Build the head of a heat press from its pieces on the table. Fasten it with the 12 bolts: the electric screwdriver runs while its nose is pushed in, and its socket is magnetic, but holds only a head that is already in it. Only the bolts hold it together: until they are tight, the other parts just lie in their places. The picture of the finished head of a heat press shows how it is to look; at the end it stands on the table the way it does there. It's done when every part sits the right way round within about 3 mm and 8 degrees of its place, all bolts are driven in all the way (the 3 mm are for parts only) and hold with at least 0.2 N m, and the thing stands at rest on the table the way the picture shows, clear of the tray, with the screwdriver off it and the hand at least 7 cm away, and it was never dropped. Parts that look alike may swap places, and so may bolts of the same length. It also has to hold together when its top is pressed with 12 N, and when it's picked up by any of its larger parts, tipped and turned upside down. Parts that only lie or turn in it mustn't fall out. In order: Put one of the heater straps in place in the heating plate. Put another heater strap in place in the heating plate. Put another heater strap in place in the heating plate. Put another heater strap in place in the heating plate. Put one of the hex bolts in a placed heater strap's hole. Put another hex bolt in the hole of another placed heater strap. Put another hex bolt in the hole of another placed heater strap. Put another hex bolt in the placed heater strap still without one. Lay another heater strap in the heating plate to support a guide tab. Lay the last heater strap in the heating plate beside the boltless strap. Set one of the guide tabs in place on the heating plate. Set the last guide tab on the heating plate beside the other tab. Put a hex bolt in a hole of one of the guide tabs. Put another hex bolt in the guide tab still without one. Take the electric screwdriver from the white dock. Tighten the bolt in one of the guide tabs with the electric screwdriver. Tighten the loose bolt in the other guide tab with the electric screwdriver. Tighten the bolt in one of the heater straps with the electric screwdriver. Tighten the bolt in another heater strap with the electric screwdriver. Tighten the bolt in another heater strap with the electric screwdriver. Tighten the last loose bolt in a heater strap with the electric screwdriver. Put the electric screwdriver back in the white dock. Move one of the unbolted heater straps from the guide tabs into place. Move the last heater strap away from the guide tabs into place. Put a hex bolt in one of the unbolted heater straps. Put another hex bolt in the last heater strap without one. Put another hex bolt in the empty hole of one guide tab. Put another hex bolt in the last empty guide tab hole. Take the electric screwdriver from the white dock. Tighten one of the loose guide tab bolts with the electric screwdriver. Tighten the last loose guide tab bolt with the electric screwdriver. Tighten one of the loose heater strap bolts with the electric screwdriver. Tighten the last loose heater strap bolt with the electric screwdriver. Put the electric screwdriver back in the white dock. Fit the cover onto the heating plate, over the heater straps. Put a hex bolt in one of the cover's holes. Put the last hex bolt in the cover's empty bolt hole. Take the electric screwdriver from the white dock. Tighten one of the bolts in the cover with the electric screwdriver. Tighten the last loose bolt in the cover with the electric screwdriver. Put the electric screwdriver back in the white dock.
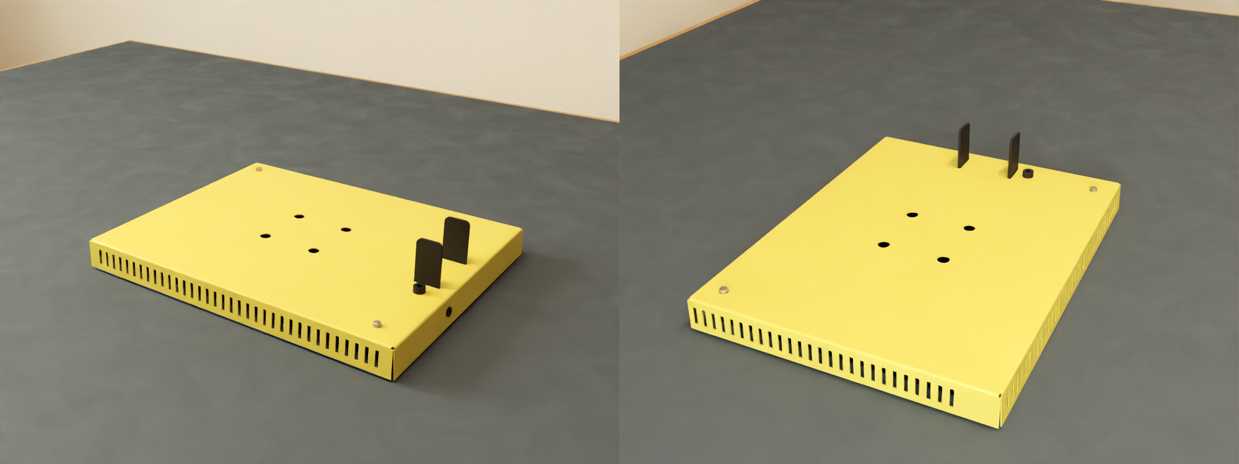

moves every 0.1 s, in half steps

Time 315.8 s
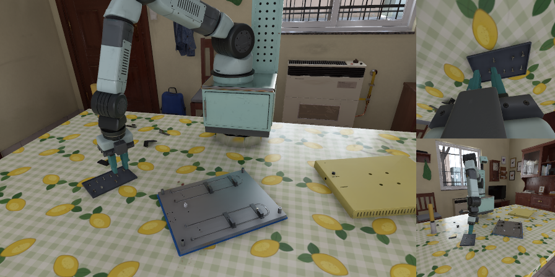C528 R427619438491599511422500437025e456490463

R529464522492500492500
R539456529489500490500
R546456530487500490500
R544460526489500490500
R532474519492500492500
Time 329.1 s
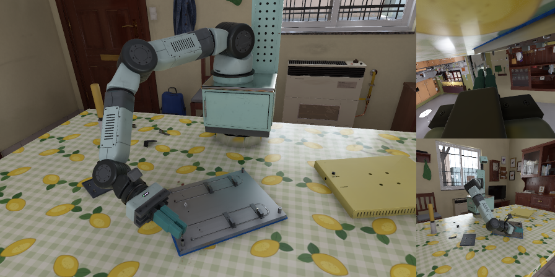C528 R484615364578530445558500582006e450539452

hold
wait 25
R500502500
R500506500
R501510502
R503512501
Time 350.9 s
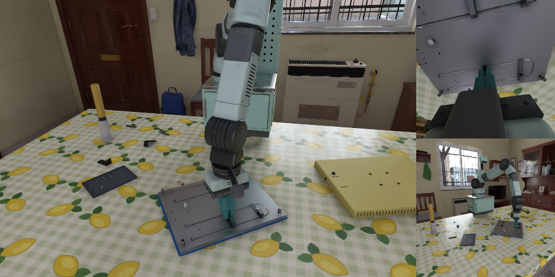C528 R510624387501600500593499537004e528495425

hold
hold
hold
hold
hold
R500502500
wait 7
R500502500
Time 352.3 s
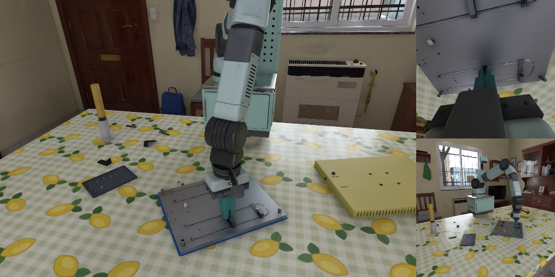C528 R510624387501600500593499537004e528495425

R500504500
hold
R500502500
R500502500
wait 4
R500502500500500500514
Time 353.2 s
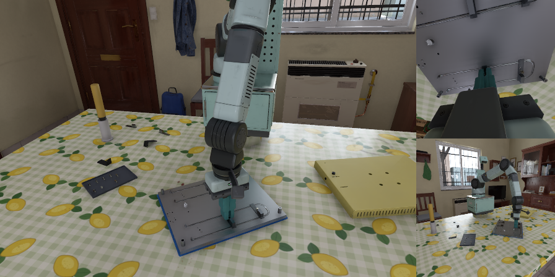C528 R510624387501600500593499537004e528496425

R500502500500500500506
hold
hold
hold
hold
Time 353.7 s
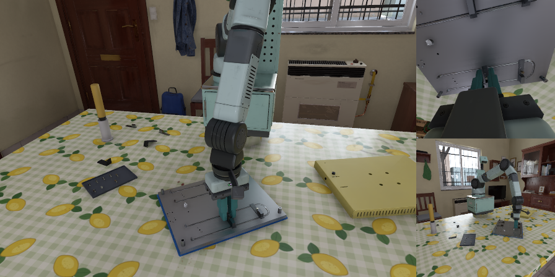C528 R510625387501600500593499537010e528496425

hold
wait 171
R500498500
R500494500
R500486500
R500478500
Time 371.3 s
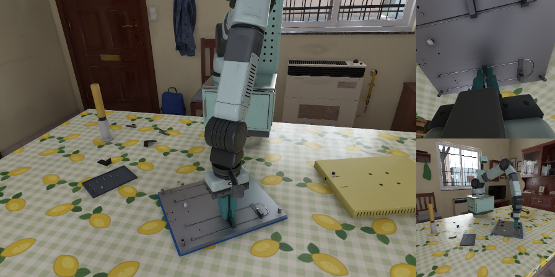C528 R510624387501600500593499537010e528495425

R495472502
R484472507
R463474514500496500509
R437482526500494500500
R413490541500492500500
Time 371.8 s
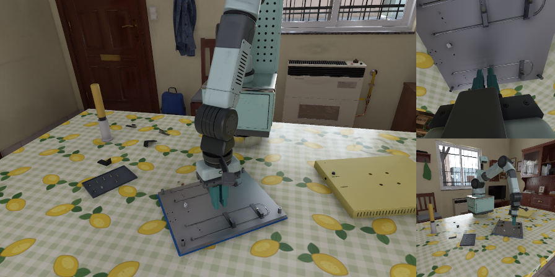C528 R503617390501600500592499539017e524489428

R398496552500492500500
R391500559500490500500
R392500567500490500500
R400502570500488500500
R403502578501490502500
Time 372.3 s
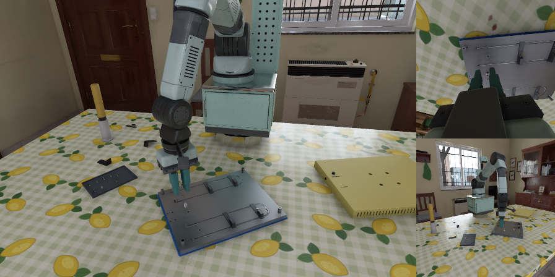C528 R477617405501600500588500547019e501485433

R408502580501490502500
R413500585500490500500e410488549
R421498588500490500500
R430498590500490500500
R437498591500490500500
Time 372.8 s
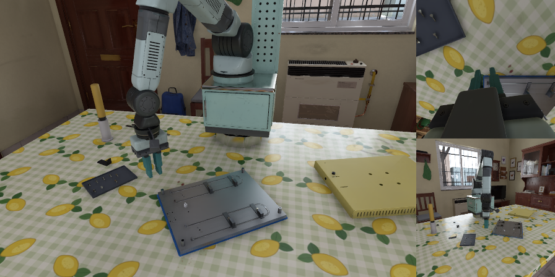C528 R456617427500600499583500555019e480482446

R442500596502490499500
R447500598500490500500
R455500596500490500500
R461498596500490500500
R466498600500490500500
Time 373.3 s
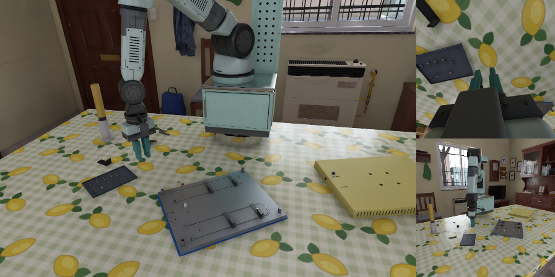C528 R444617449500600499579500562019e464480463

R474500604500490500500
R481502600502490499500
R485502600502490499500
R491500603501490502500
R496500600500490500500
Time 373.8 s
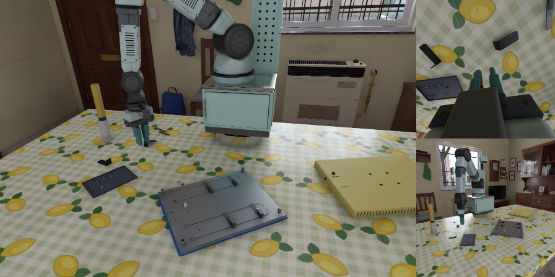C528 R438617478500600500572500569019e455478483

R500500594500490500500
R505502596500490500500
R511502594500490500500
R517504593502490499500
R522502589502490499500
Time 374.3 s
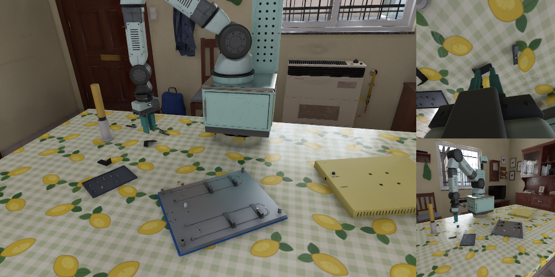C528 R440617502500600499565500576019e451477503

R525502581500490500500
R527502571500490500500
R525506557500492500500
R517512538
R508516523500498500500
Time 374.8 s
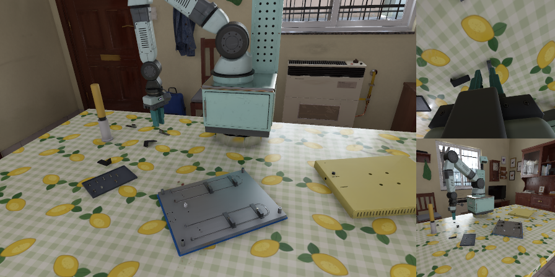C528 R446618517500600499560500580019e451478518

R502518510
R501516502
R500512500
R500506500
hold
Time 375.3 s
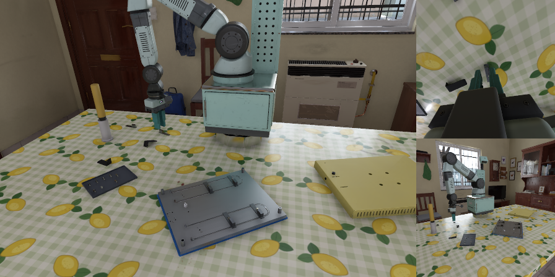C528 R446622519500600499559500581019e449482519

hold
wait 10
R500504500
R500508500
R501514502
R503518501
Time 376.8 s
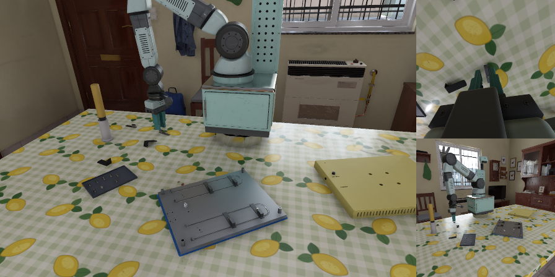C528 R446623519500600499559500581019e447483519

R503518501
R503516501
R501512502501502502500
R501510502
R500506500
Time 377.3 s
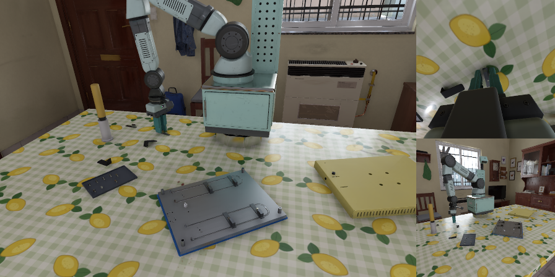C528 R447627520500600500560500580019e445487519

R500504500
hold
R500500500500500500480
hold
hold
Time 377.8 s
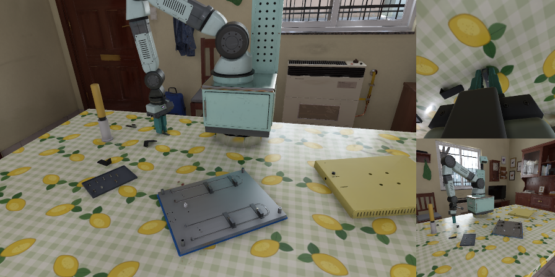C528 R447628520500600500560500580010e445487519

hold
hold
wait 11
R500496500
R500492500
R499488498
